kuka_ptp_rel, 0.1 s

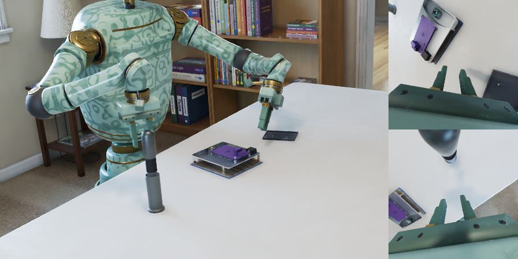R joints 60 64 -38 110 131 -138 119, 460 -373 923, -1 0 -100, -50 -87 0, 33. L joints 66 25 -53 78 108 -95 82, 578 78 839, 0 -53 -85, -24 82 -52, 30. Torso joints 256. Base. Camera 1507 -1424 1476, -59 73 -34, 79 61 -8

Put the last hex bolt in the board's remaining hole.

L: PTP_REL {A1 0.65, A2 0.72, A3 -1.12, A4 1.11, A5 -0.66, A6 -2.94, A7 -4.98}
